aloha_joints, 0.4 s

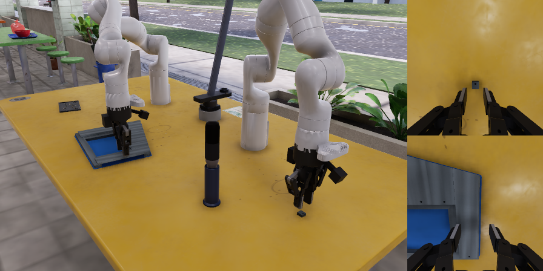R joints 33 66 -41 56 40 70 104, 489 152 52, 0 1 -100, 14 99 1, 51. L joints -53 37 13 110 -13 35 -13, 264 708 55, 0 0 -100, 100 -4 0, 30. Camera 914 1144 536, -56 -73 -39, -79 61 0
[-0.924, 0.644, 0.223, 1.912, -0.235, 0.610, -0.226, 0.35, 0.573, 1.146, -0.721, 0.980, 0.691, 1.218, 1.812, 0.60]

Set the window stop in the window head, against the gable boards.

[-0.925, 0.644, 0.223, 1.912, -0.235, 0.610, -0.226, 0.35, 0.567, 1.122, -0.729, 0.975, 0.679, 1.247, 1.821, 0.60]
